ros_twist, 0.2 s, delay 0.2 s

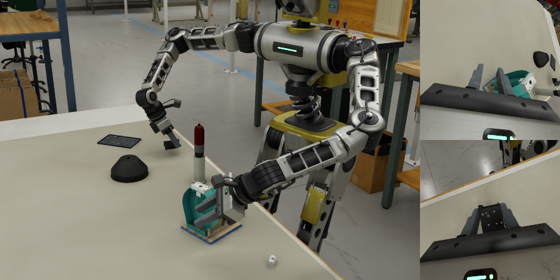R 270 -374 47, -45 20 -87, 41 91 0, 46. L 623 172 119, 36 -68 -64, -62 -69 39, 30. Base. Camera 1278 920 724, -62 -68 -38, -74 67 1

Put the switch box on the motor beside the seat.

right_twist: {linear: {x: 0.002, y: 0.001, z: 0.000}, angular: {x: 0.00, y: 0.00, z: 0.00}}
right_gripper: {position: 0.040}
left_twist: {linear: {x: 0.000, y: 0.000, z: 0.000}, angular: {x: 0.00, y: 0.00, z: 0.00}}
left_gripper: {position: 0.030}
cmd_vel: {linear: {x: 0.000, y: 0.000}, angular: {z: 0.00}}
